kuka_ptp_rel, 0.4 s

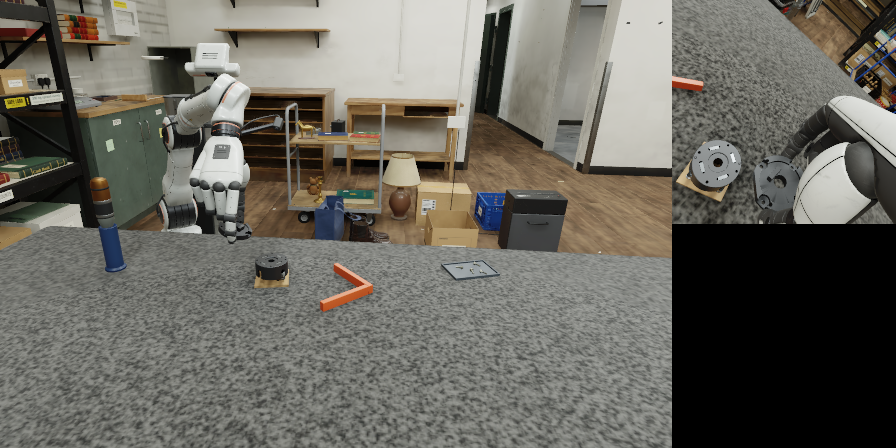R joints -42 23 54 -46 90 9, 598 410 130, -6 -1 -100, 99 11 -7, 43, tips 20 23 177, 22 112 178, 9 64 89, -15 61 79, -31 59 72. Torso joints 130. Base. Camera 1464 726 487, -93 -10 -36, -11 99 1

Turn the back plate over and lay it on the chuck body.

PTP_REL {A1 2.21, A2 1.69, A3 -2.40, A4 13.80, A5 -7.10, A6 -13.02}
GRIP(28.7)
